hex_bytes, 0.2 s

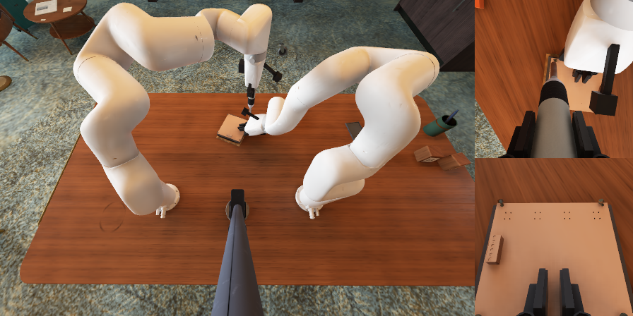R 30 729 512, -70 64 31, 40 0 91, 10. L 62 529 566, 0 100 0, -27 0 -96, 31. Camera 786, 0 91 42, 100 0 0

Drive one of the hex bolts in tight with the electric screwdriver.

800800800800800800E33800800800800800800FFF
